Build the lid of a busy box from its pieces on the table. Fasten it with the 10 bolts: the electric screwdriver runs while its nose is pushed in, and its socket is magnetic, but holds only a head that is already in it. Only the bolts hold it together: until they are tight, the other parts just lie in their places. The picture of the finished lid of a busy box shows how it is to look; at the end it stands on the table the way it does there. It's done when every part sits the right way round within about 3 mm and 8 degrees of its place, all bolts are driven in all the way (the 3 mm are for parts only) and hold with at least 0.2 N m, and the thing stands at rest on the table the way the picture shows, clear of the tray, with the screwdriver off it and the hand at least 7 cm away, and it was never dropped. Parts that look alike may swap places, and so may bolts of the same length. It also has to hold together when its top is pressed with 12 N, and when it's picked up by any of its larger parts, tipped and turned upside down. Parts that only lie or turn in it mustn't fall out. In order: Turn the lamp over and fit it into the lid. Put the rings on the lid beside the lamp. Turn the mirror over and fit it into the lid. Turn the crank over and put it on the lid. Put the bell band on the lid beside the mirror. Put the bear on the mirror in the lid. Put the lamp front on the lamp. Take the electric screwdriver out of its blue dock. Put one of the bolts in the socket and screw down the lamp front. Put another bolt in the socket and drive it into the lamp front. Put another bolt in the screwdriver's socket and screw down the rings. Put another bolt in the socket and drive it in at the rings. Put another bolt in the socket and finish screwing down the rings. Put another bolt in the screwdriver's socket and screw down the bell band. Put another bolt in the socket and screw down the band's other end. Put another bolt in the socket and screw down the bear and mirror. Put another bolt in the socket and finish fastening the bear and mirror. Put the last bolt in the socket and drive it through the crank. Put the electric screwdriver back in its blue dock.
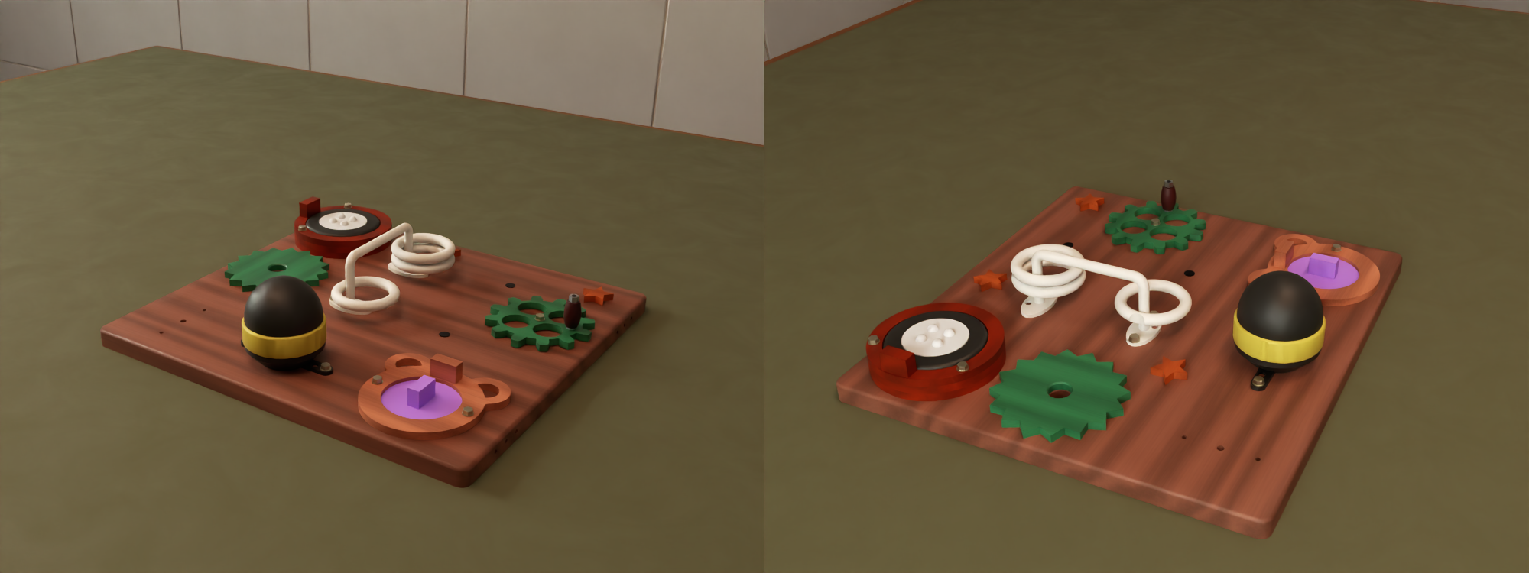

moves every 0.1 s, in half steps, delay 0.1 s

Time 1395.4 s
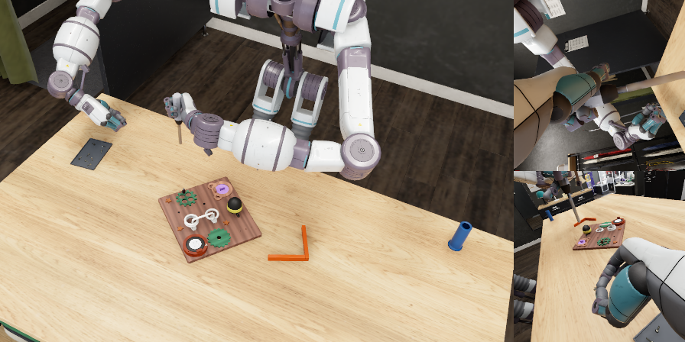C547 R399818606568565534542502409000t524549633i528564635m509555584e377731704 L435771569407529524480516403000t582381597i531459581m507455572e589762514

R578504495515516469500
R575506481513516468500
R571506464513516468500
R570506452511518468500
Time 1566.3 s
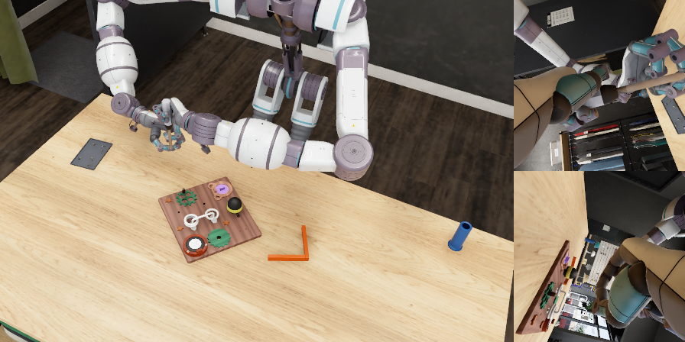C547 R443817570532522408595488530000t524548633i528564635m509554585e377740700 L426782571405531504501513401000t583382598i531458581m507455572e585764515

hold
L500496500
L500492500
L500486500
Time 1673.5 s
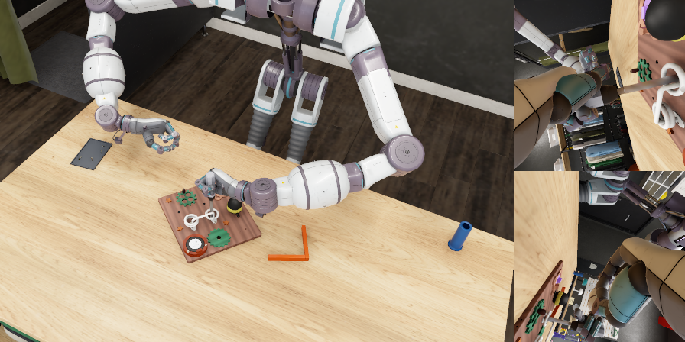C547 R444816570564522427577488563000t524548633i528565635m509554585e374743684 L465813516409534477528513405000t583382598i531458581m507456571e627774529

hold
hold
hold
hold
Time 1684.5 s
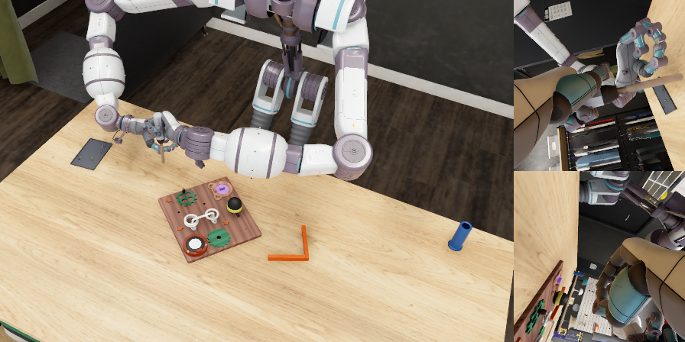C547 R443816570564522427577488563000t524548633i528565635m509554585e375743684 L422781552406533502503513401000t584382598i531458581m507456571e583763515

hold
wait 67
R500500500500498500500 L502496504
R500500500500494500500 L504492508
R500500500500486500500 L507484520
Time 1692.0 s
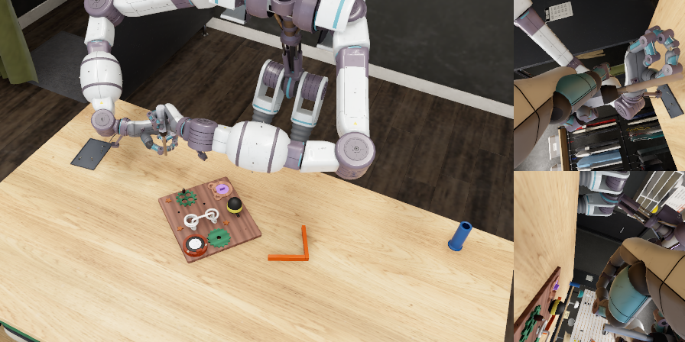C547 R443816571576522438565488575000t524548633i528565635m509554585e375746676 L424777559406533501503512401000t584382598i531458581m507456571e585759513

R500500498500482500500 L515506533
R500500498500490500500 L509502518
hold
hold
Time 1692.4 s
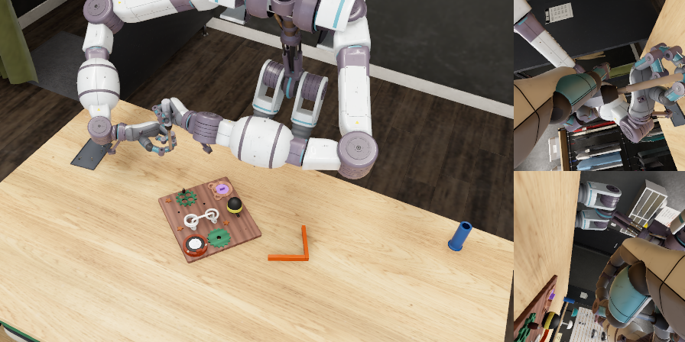C547 R444817571582522447556488582000t524548633i528565635m509554585e375748671 L427778565406533501503513401000t584382598i531458581m507456571e587759513

hold
hold
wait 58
L500500502
L500502506
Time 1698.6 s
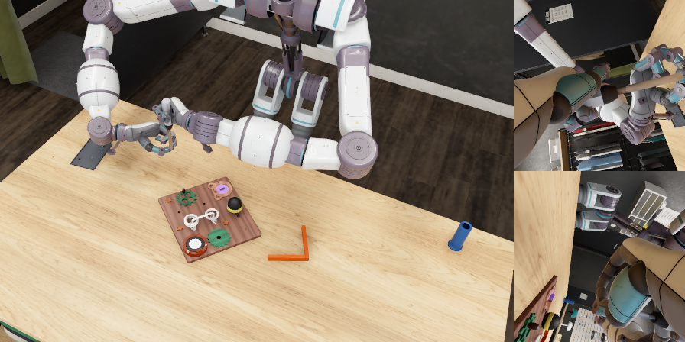C547 R444817571582522447556488582000t524548633i528565635m509554585e375748671 L427778566406533501503513401000t584382598i531458581m507456571e586759513

L500502512
L499504518500498500500
L499506520
L501512518502498498500
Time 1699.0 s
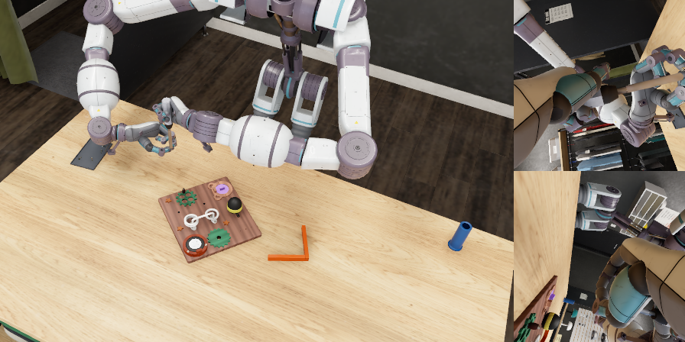C547 R444817571582522447556488582000t524548633i528565635m509554585e375748671 L427779568405533501503513401000t584382598i531458581m507456571e586759513

L502512510
L500510504
hold
hold
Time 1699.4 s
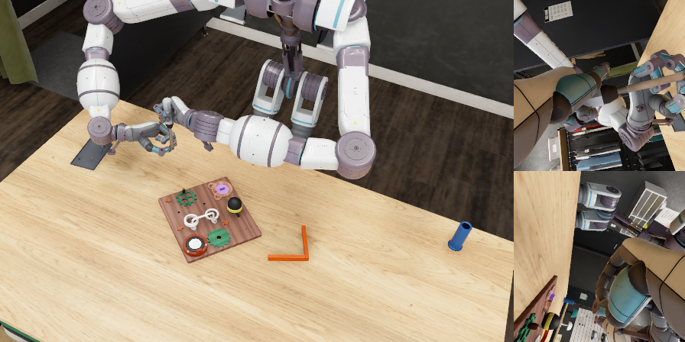C547 R444817571582522447556488582000t524548633i528565635m509554585e375748671 L427781570406533500504513401000t584382598i531458581m507456571e586760513

L500500500
hold
hold
L500500500
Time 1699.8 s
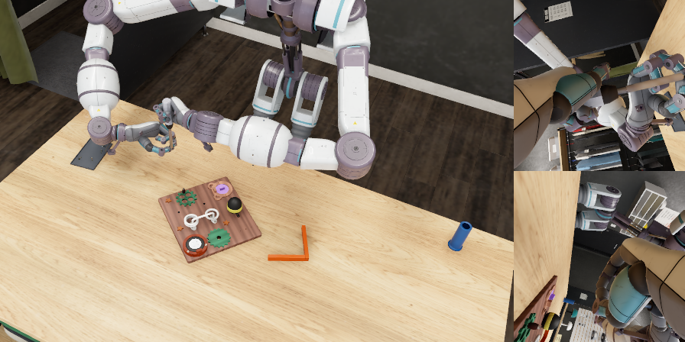C547 R444817571582522447556488582000t524548633i528565635m509554585e375748671 L426781570406533500504513401000t584382598i531458581m507456571e586760514

L500502502
hold
hold
hold
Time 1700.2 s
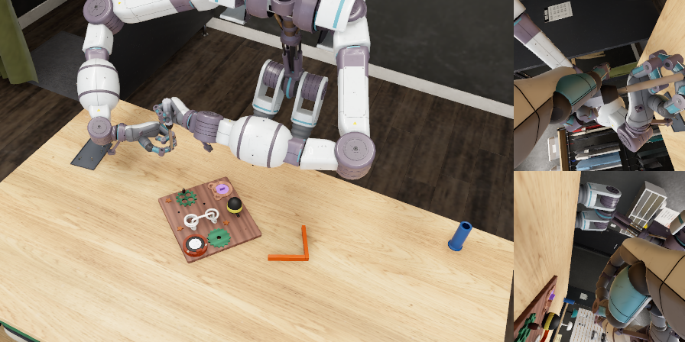C547 R444817571582522447556488582000t524548633i528565635m509554585e375748671 L426782570406533500504513401000t584382598i531458581m507456571e585760514

hold
L498500500
L498500498
L500502498
hold
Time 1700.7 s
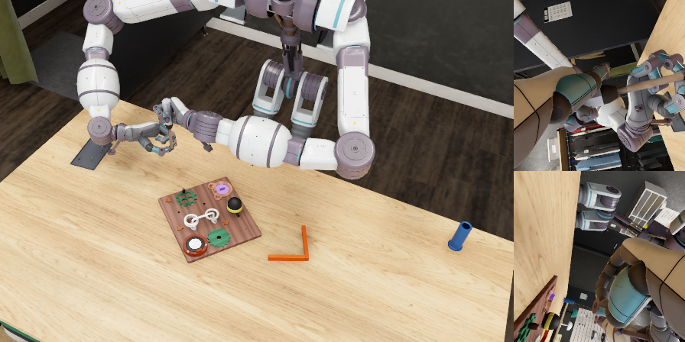C547 R444817571582522447556488582000t524548633i528565635m509554585e375748671 L426782570406533501504513401000t584382598i531458581m507456571e585760513

L502504500
hold
hold
L500498500
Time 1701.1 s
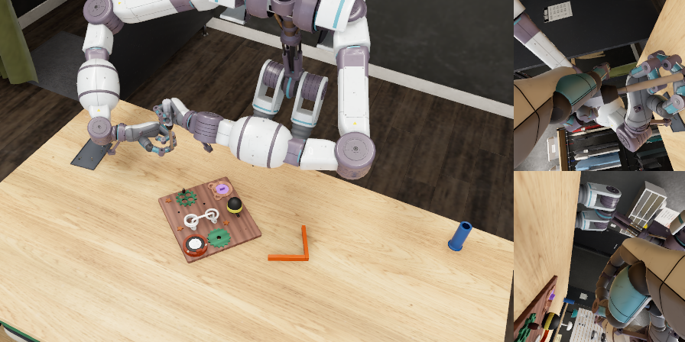C547 R444817571582522447556488582000t524548633i528565636m509554585e375748671 L426782570406533500504513401000t584382598i531458581m507456571e585761514

L500496500
L500490500
L500486500
L500478500
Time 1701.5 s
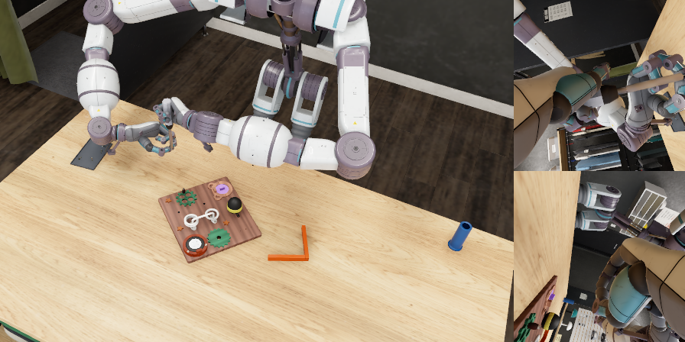C547 R444817571582522447556488582000t524548633i528565636m509554585e375748671 L426781570406533500504513401000t584382598i531458581m507456571e585760513

L500474500500500500500
L500470500
Ri500498499 L500472500
L500478500
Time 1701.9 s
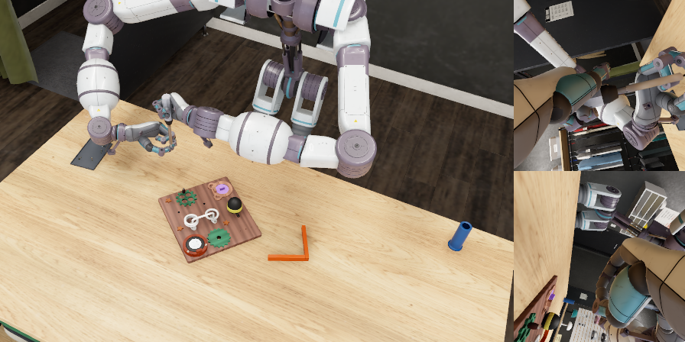C547 R444817571582522447556488582000t524548633i528564635m509554585e375748671 L426775570405533500504513401000t584382598i531458581m507456571e585756512

hold
hold
hold
hold
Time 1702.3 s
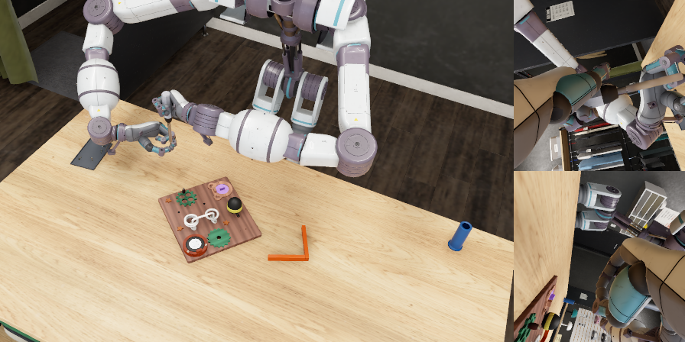C547 R444817571582522447556488582000t524548633i528564635m509554584e375748671 L426774570405533500504513401000t584382598i531458581m507456571e585755511

hold
hold
hold
hold
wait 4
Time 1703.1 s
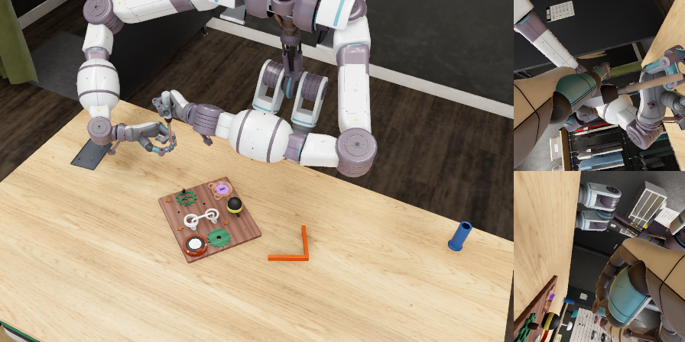C547 R444817571582522447556488582000t524548633i528564635m509554584e375748671 L426774570405533500504513401000t584382598i531458581m507456571e585755511

hold
hold
hold
hold
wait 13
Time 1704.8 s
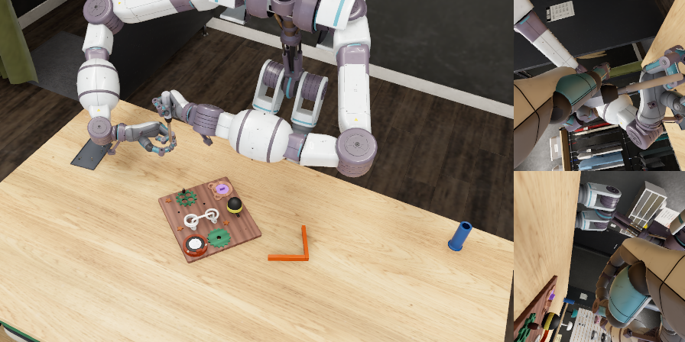C547 R444817571582522447556488582000t524548633i528564635m509554584e375748671 L426774570405533500504513401000t584382598i531458581m507456571e585755511

hold
hold
hold
hold
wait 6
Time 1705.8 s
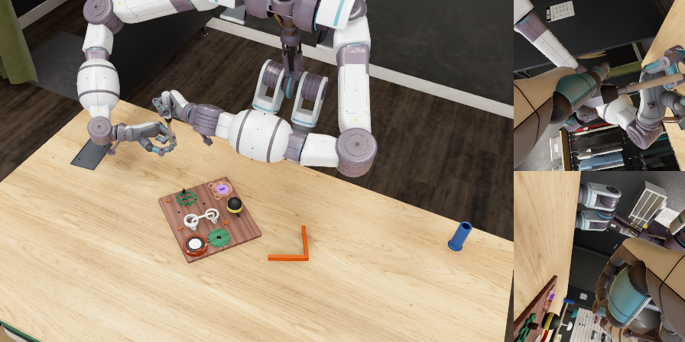C547 R444817571582522447556488582000t524548633i528564635m509554584e375748671 L426774570405533500504513401000t584382598i531458581m507456571e585755511

hold
hold
hold
hold
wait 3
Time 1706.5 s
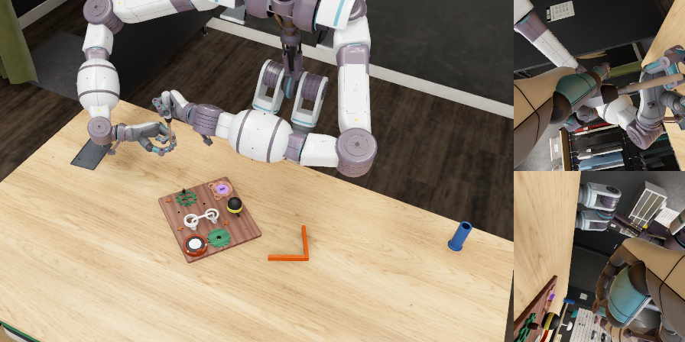C547 R444817571582522447556488582000t524548633i528564635m509554584e375748671 L426774570405533500504513401000t584382598i531458581m507456571e585755511

hold
hold
hold
hold
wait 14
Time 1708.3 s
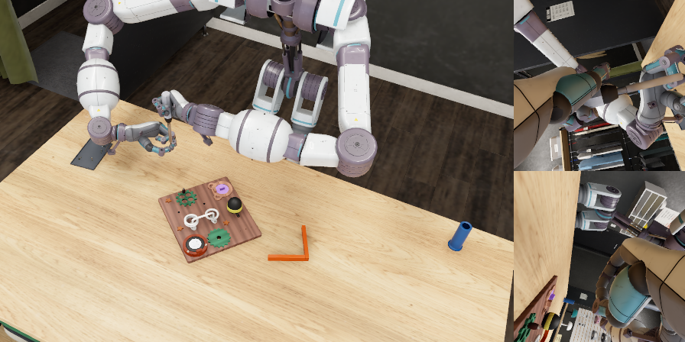C547 R444817571582522447556488582000t524548633i528564635m509554584e375748671 L426774570405533500504513401000t584382598i531458581m507456571e585755511

hold
hold
hold
hold
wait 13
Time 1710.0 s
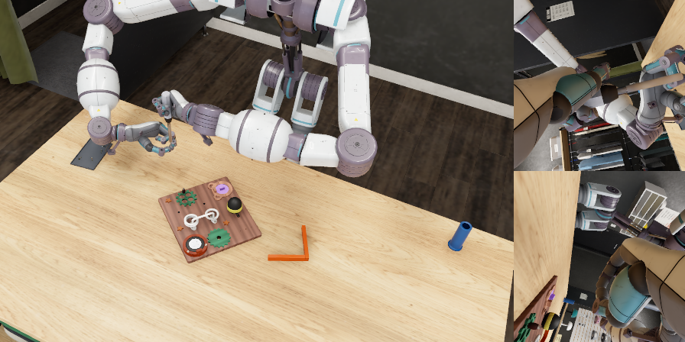C547 R444817571582522447556488582000t524548633i528564635m509554584e375748671 L426774570405533500504513401000t584382598i531458581m507456571e585755511

hold
hold
hold
hold
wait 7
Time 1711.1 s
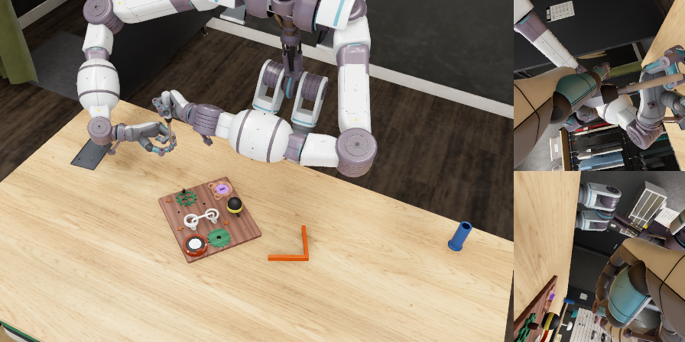C547 R444817571582522447556488582000t524548633i528564635m509554584e375748671 L426774570405533500504513401000t584382598i531458581m507456571e585755511

hold
hold
hold
hold
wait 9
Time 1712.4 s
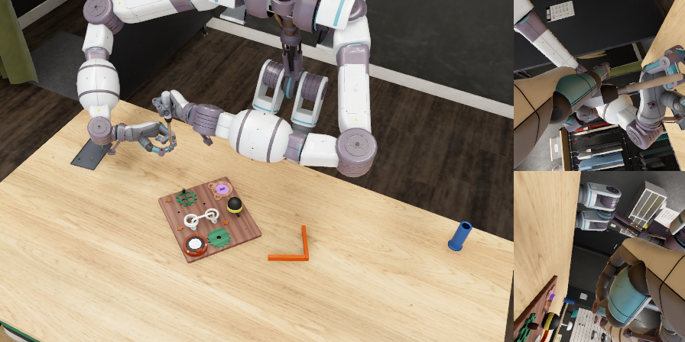C547 R444817571582522447556488582000t524548633i528564635m509554584e375748671 L426774570405533500504513401000t584382598i531458581m507456571e585755511

hold
hold
hold
hold
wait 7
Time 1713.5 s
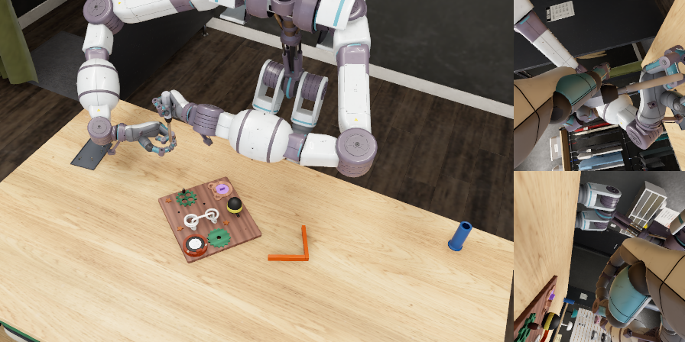C547 R444817571582522447556488582000t524548633i528564635m509554584e375748671 L426774570405533500504513401000t584382598i531458581m507456571e585755511

hold
hold
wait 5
R500500502 L502498498
R496502504 L510496492
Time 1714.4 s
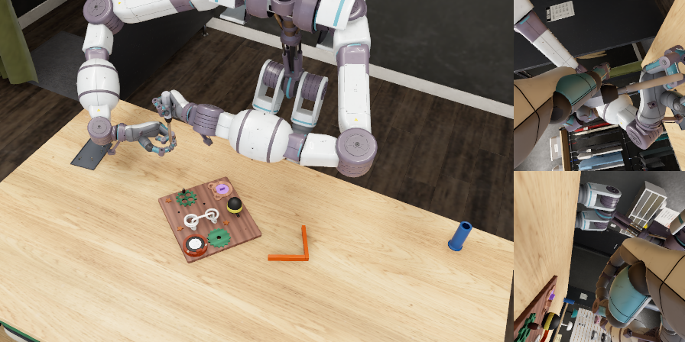C547 R444817571582522447556488582000t524548633i528564635m509554584e375748671 L426774570405533500504513401000t584382598i531458581m507456571e585755511

R488502508 L521494481
R476504513502500502500 L539492465
R461504517506502506500 L556492450500498498500
R445502514514506514500t501499500i500502500m500500502 L570500438500492498500
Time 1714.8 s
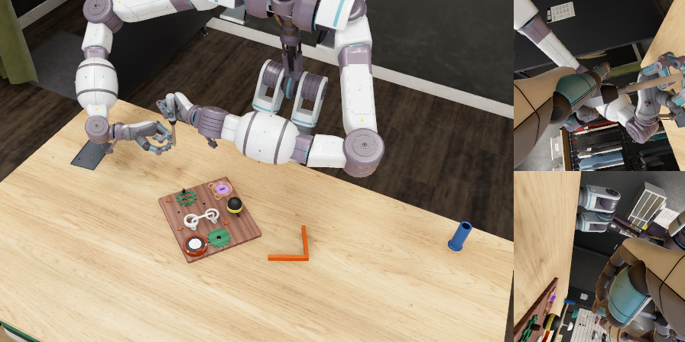C547 R439818573581524447557488582000t524548633i528564635m509554584e375746673 L434773563406533500505513401000t584382598i531458581m507456571e594755512

R434496510521508521500t500495500i499507500m500499504 L576508433500486500500
R428496510525508525500t500493501i499510500m500498505 L578518431500482500500
R428496510525508527500i499508500m499500506e492460514 L578522433500478500500
R428496508525508527500 L578526433500476498500
